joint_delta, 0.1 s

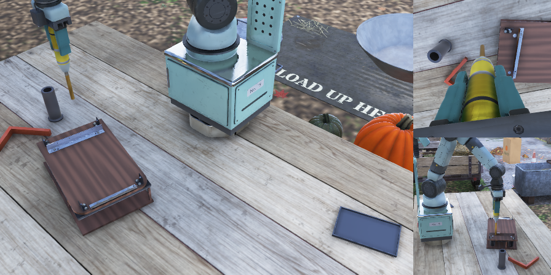R joints 33 17 -2 115 1 47 -33, 336 -261 303, 0 0 -100, 4 100 0, 33. Camera 835 708 871, -56 -51 -66, -67 75 -1

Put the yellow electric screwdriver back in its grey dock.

R495508477485510507577468
